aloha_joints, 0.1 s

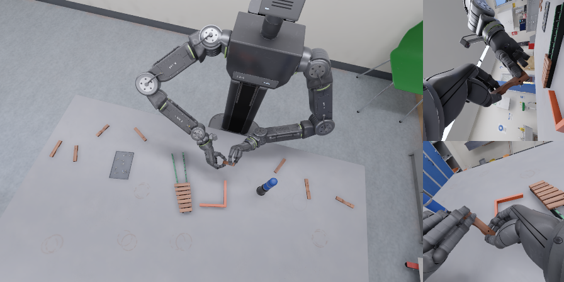R joints 65 49 -110 112 6 -20 145, 428 -42 116, -15 82 -55, 95 -4 -32, 12, tips 14 28 104, 20 53 105, 5 53 105, -9 36 47, -18 35 43. L joints 17 35 -73 109 91 38 -112, 440 -5 161, 95 -13 -29, -8 78 -62, 4, tips 12 -29 104, 21 -45 106, 5 -47 105, -8 -36 47, -18 -35 43. Torso joints 785. Base. Camera 781 -70 1137, -40 -5 -92, -24 97 5
[0.299, 0.609, -1.266, 1.908, 1.595, 0.658, -1.963, 0.05, 0.012, -0.029, 0.104, 0.021, -0.045, 0.106, 0.005, -0.047, 0.105, -0.008, -0.036, 0.047, -0.018, -0.035, 0.043, 1.126, 0.862, -1.912, 1.962, 0.110, -0.350, 2.538, 0.15, 0.014, 0.028, 0.104, 0.020, 0.053, 0.105, 0.005, 0.053, 0.105, -0.009, 0.036, 0.047, -0.018, 0.035, 0.043, 0.785, 0.000, 0.000, 0.000]

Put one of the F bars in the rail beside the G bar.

[0.298, 0.609, -1.267, 1.907, 1.594, 0.659, -1.962, 0.06, 0.012, -0.028, 0.104, 0.021, -0.046, 0.106, 0.004, -0.048, 0.105, -0.008, -0.036, 0.047, -0.018, -0.035, 0.042, 1.126, 0.862, -1.912, 1.962, 0.110, -0.350, 2.538, 0.00, 0.015, 0.040, 0.100, 0.019, 0.046, 0.103, 0.005, 0.047, 0.103, -0.009, 0.036, 0.047, -0.018, 0.035, 0.043, 0.785, 0.000, 0.000, 0.001]
